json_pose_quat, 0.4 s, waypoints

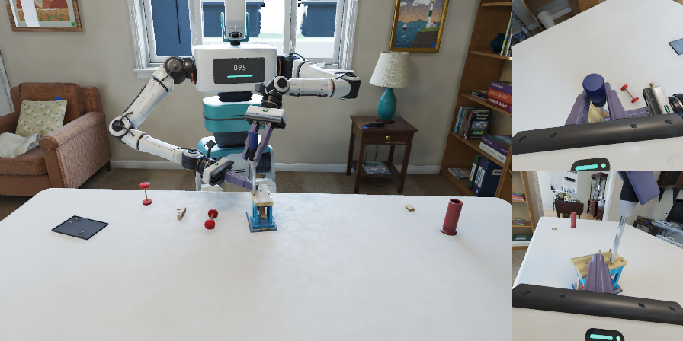R 489 -28 118, 64 75 -20, 76 -65 0, 0. L 536 -48 246, 52 -47 -71, -68 -73 -1, 30. Base. Camera 1511 -280 642, -89 22 -40, 24 97 0
{"right": {"position": [0.489, -0.028, 0.118], "rotation": [0.263, -0.703, -0.327, -0.574], "gripper": 0.000}, "left": {"position": [0.536, -0.048, 0.246], "rotation": [0.135, 0.860, -0.340, 0.356], "gripper": 0.030}, "base": [0.000, 0.000, 0.000]}

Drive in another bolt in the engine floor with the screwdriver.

{"right": {"position": [0.489, -0.028, 0.116], "rotation": [0.263, -0.705, -0.327, -0.572], "gripper": 0.002}, "left": {"position": [0.536, -0.048, 0.240], "rotation": [0.134, 0.860, -0.340, 0.355], "gripper": 0.000}}
